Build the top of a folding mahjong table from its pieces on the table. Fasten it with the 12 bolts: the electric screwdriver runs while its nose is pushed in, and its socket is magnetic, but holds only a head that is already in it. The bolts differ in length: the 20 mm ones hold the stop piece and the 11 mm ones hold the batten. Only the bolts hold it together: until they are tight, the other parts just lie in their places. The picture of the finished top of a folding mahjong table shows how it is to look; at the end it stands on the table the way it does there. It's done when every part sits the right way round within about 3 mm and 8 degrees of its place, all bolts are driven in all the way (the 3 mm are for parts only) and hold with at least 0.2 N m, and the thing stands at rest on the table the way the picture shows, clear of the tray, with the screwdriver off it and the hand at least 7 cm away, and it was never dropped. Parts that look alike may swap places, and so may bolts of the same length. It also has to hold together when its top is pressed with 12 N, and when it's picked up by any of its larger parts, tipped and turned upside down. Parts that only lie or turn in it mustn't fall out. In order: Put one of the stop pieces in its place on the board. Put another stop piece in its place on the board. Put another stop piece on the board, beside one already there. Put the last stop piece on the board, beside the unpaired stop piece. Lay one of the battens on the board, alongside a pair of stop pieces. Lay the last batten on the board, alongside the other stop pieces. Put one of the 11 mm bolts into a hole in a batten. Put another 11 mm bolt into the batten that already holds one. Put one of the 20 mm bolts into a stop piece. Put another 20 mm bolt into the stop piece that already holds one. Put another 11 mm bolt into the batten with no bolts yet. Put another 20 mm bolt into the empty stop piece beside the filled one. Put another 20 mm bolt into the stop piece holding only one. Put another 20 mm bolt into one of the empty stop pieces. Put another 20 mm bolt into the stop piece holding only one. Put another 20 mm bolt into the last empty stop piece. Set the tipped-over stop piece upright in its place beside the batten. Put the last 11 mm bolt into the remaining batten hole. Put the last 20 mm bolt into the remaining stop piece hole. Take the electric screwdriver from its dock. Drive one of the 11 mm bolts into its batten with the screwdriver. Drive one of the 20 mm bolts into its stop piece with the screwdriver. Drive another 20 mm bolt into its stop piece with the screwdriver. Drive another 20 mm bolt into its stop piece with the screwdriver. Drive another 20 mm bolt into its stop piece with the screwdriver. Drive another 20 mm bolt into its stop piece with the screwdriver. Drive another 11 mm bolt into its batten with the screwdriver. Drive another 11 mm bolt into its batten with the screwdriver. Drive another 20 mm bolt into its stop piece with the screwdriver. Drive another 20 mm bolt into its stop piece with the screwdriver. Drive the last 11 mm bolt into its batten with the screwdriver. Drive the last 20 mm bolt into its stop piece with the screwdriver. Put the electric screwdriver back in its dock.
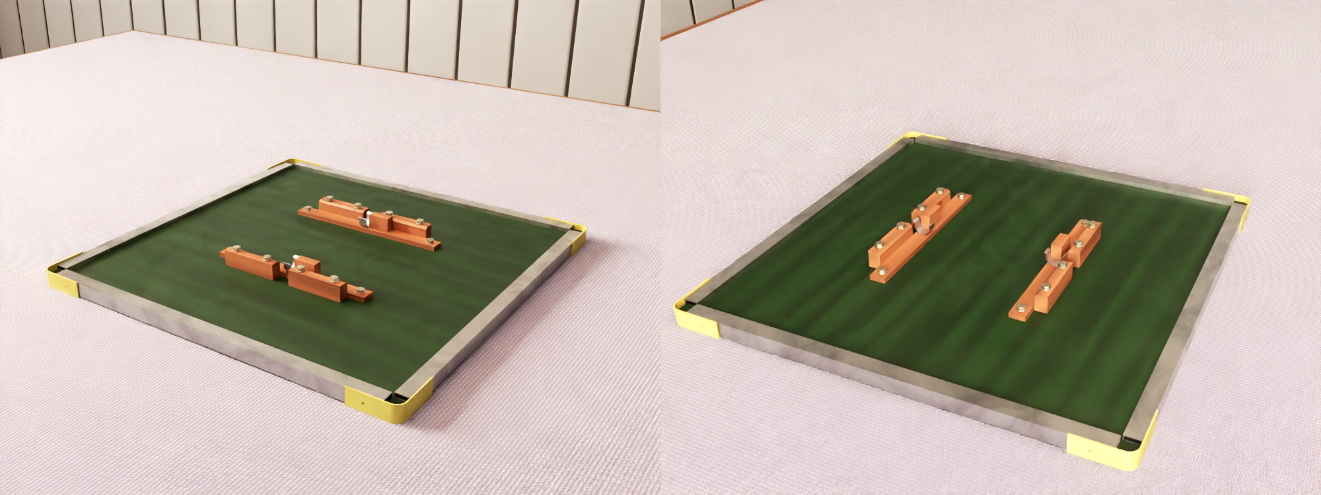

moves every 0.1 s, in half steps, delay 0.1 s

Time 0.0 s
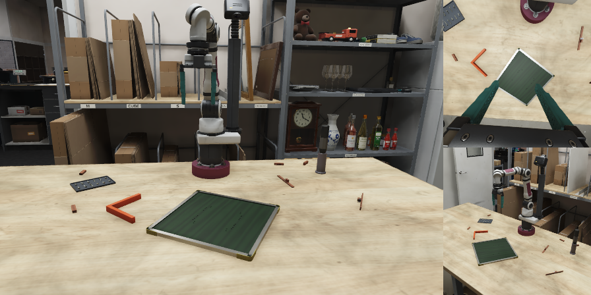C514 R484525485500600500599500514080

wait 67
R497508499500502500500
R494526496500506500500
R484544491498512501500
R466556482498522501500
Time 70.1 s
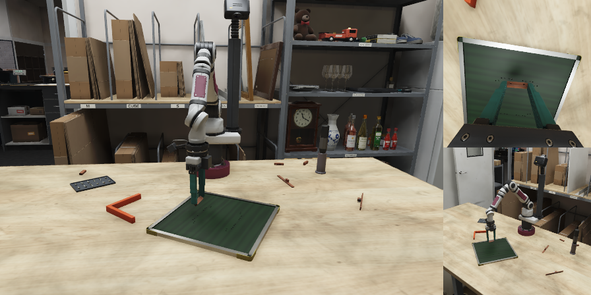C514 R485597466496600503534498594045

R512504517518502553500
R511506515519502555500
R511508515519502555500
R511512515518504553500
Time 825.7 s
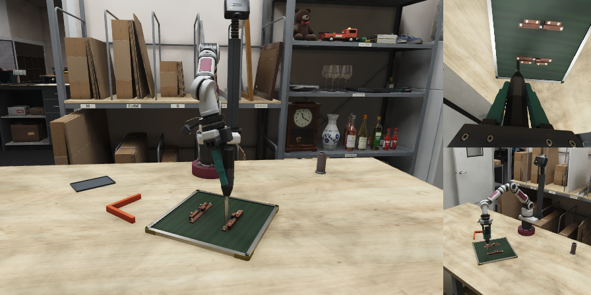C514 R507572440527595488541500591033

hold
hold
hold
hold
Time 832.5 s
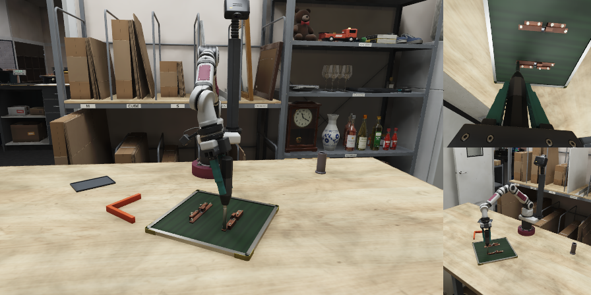C514 R506579440527596488541500591033

R500506500
hold
hold
R499506503
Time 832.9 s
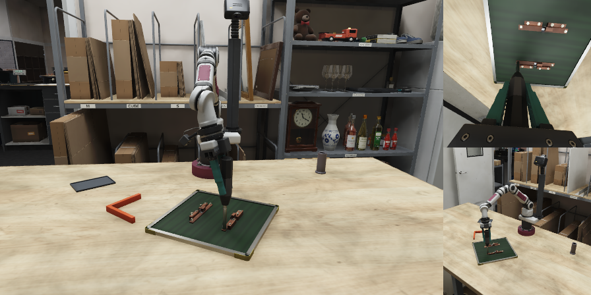C514 R506579440527596488541500591033

hold
hold
R500506500
hold
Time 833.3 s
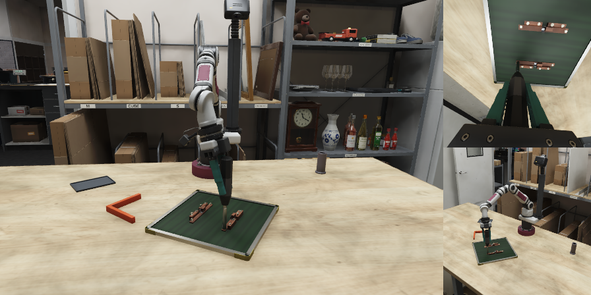C514 R506579441527595488541500591033

R498502501499500498500
R493494504498500494500
R487492506497500491500
R482496508495500485500
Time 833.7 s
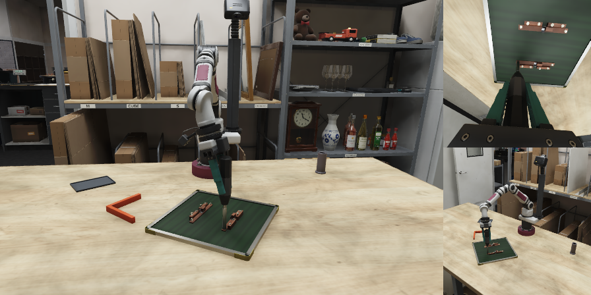C514 R505578441529595487541500591033

R476496510493500479500
R472498511492500477500
R472500511492500477500
R474500511495498479500
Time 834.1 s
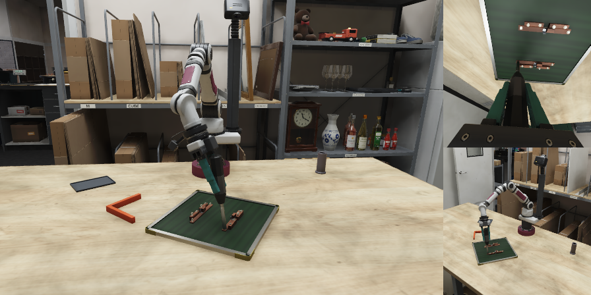C514 R501578442543588481541500591033

R478500510496498482500
R482502508495500485500
R482502508495502485500
R482504508494500483500
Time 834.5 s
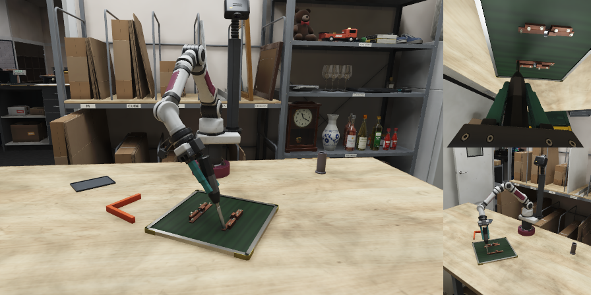C514 R497579444555580476541499591033

R487502504496500487500
R494498502
R498486501
R498472501
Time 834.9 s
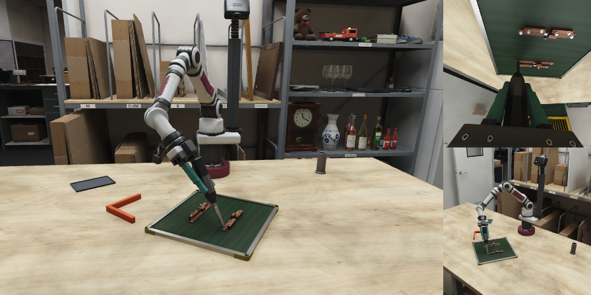C514 R494580445562574474541498591033

R491464503503500509500
R482462508509498520500
R473468513512498530500
R465476516513500533500
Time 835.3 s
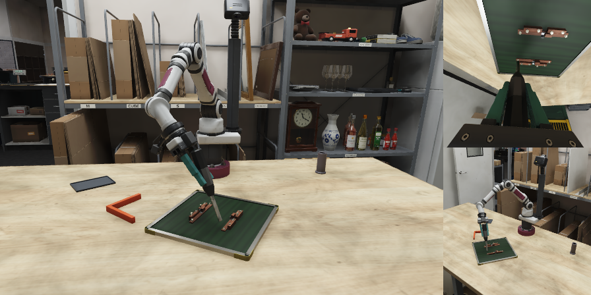C514 R492574446556579476541498591033

R465486516513500533500
R468494513513500532500
R474502511509500527500
R479506507506500519500
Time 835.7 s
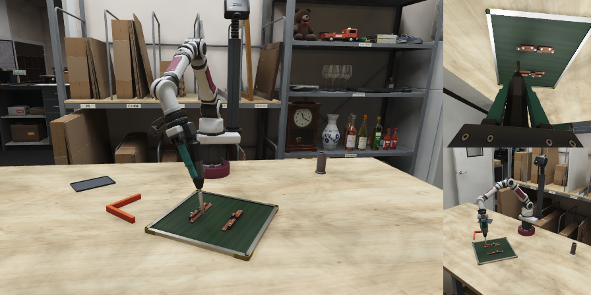C514 R486570449537592485541499591033

R487506504504500511500
hold
R499498503501500502500
hold
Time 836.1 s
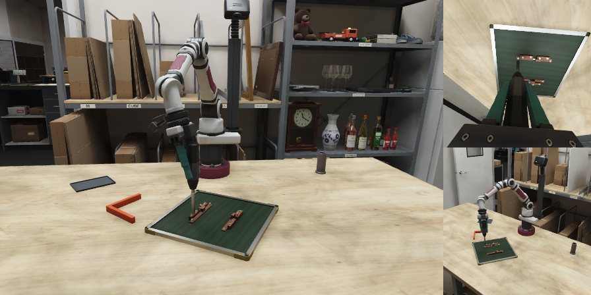C514 R483572450528595488541500591033

R500498500
hold
hold
hold
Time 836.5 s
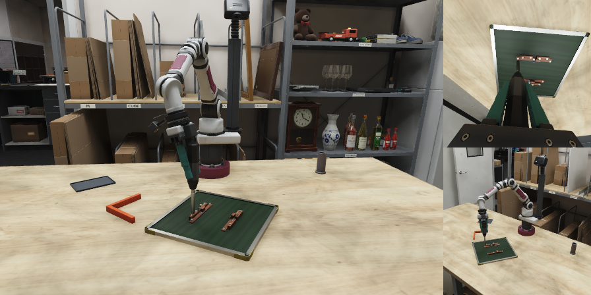C514 R483572451527595488541500591033

hold
hold
hold
hold
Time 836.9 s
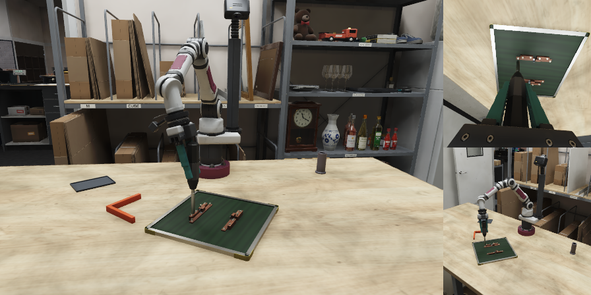C514 R483572451527595488541500591033

hold
hold
hold
hold
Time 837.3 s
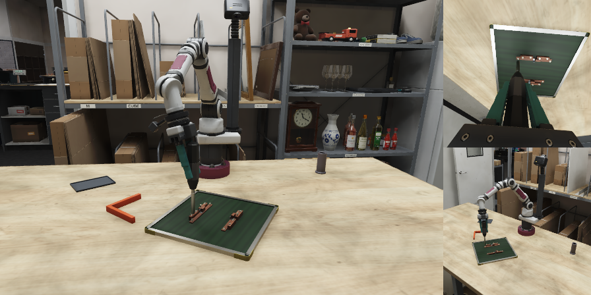C514 R483572451527595488541500591033

hold
hold
hold
hold
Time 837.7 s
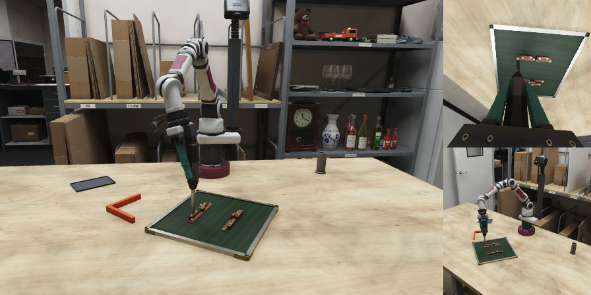C514 R483572451527595488541500591033

hold
hold
hold
hold
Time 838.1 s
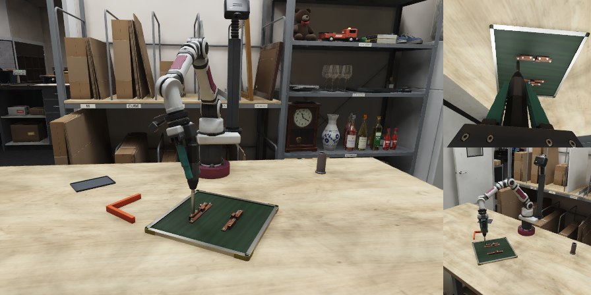C514 R483572451527595488541500591033

hold
hold
hold
hold
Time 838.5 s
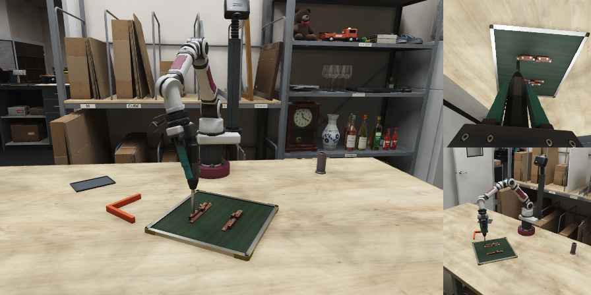C514 R483572451527595488541500591033

hold
hold
hold
hold
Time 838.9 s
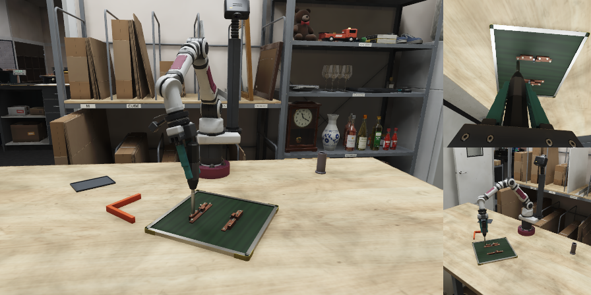C514 R483572451527595488541500591033

hold
hold
hold
hold
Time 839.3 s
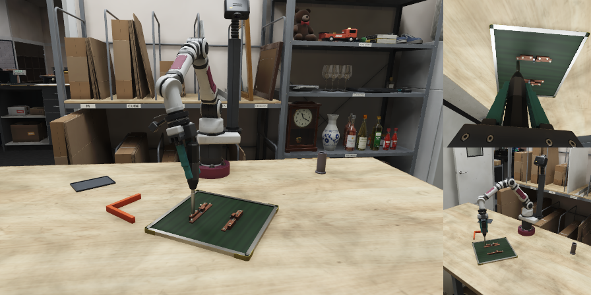C514 R483572451527595488541500591033

hold
hold
hold
hold
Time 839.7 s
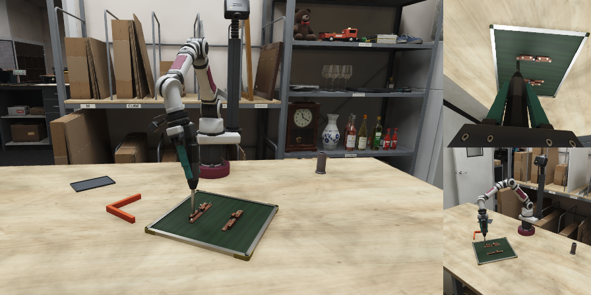C514 R483572451527595488541500591033

hold
hold
hold
hold
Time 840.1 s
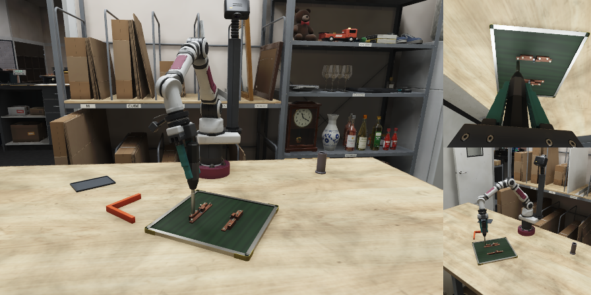C514 R483572451527595488541500591033

hold
hold
hold
hold
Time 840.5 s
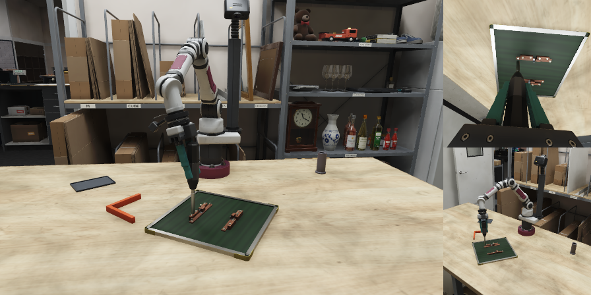C514 R483572451527595488541500591033

hold
hold
hold
hold
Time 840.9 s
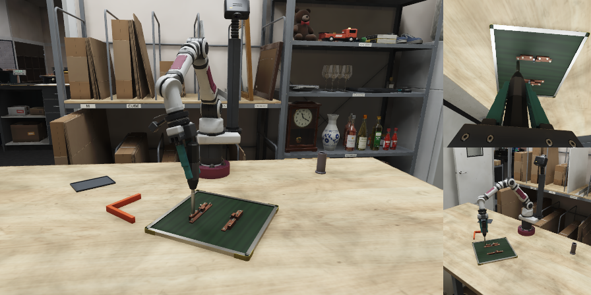C514 R483572451527595488541500591033

hold
hold
hold
hold
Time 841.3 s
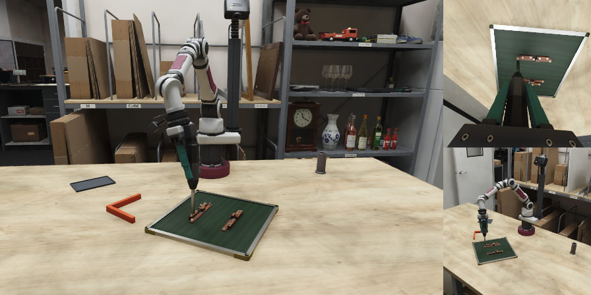C514 R483572451527595488541500591033

hold
hold
hold
hold
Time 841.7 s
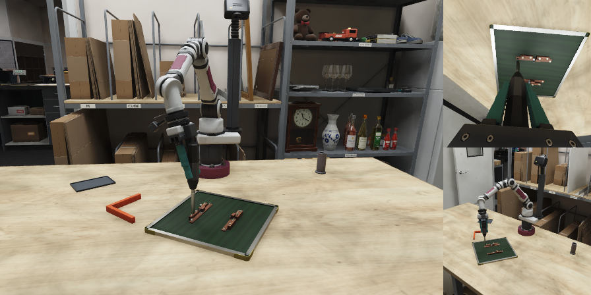C514 R483572451527595488541500591033

hold
hold
hold
hold
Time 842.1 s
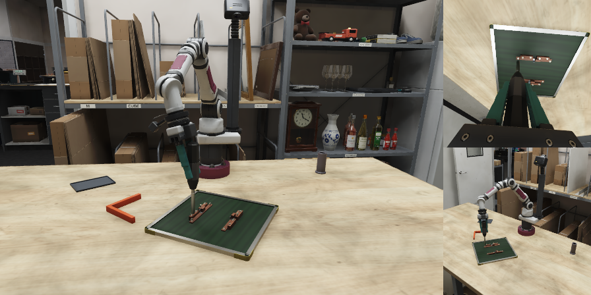C514 R483572451527595488541500591033

hold
hold
hold
hold
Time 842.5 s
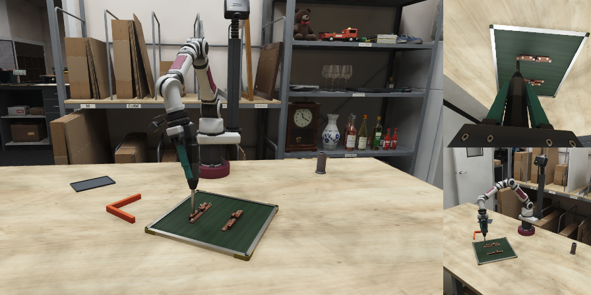C514 R483572451527595488541500591033

hold
hold
hold
hold
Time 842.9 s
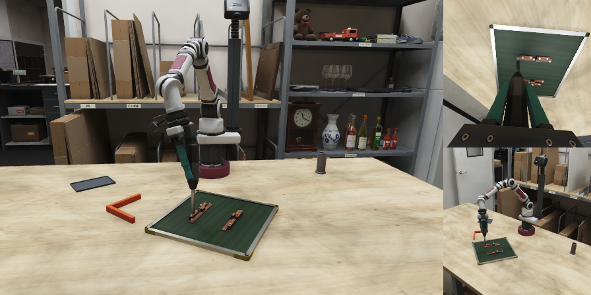C514 R483572451527595488541500591033

hold
hold
hold
hold
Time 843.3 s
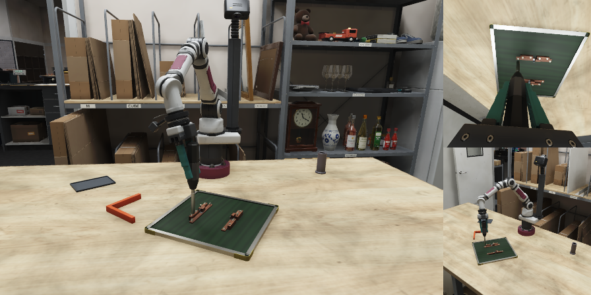C514 R483572451527595488541500591033

hold
hold
hold
hold
